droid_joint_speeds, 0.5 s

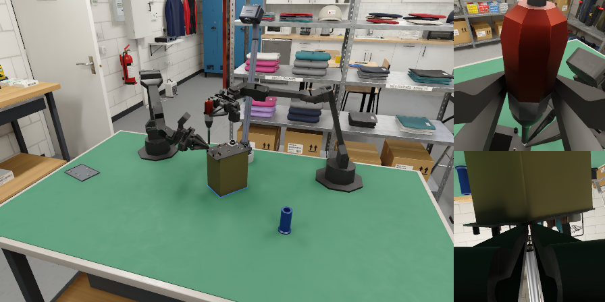R joints 36 1 124 92 56 62, 290 -94 957, -10 95 -29, -99 -9 6, 2. L joints 82 20 67 -65 55 -107, 291 -80 1103, 82 -48 -32, -50 -86 2, 33. Camera 1341 318 1507, -85 -26 -45, -29 96 0

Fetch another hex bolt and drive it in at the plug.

[0.00, 0.00, 0.00, 0.00, 0.00, 0.00, 1.00, 0.00, -0.01, 0.03, -0.03, 0.01, 0.04, 0.66]
